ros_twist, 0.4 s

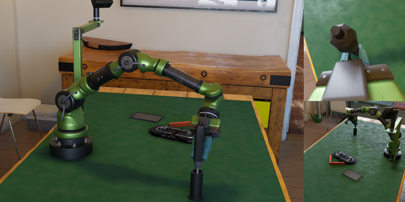R 504 -277 904, -16 -62 -77, -97 26 -1, 28. Camera 495 -1532 1449, -11 95 -29, 99 12 3

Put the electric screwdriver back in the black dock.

twist: {linear: {x: -0.001, y: 0.000, z: -0.011}, angular: {x: 0.00, y: 0.00, z: 0.00}}
gripper: {position: 0.000}
